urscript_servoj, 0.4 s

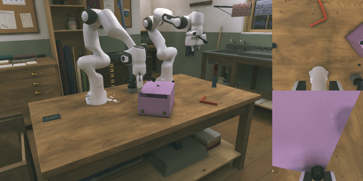R joints 2 -6 21 150 4 36 -40, 458 -198 185, 0 0 -100, 87 -50 0, 18. L joints -17 -41 13 145 9 75 -10, 399 369 399, 0 0 -100, 0 -100 0, 36. Camera 1519 -845 592, -82 48 -32, 51 86 -3
servoj([0.0335, -0.1061, 0.3612, 2.6198, 0.0642, 0.6213, -0.7041]) # right
rq_move(198) # right
servoj([-0.3035, -0.7181, 0.2232, 2.5355, 0.1519, 1.3147, -0.1725]) # left
rq_move(140) # left

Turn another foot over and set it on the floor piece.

rq_move(147) # right
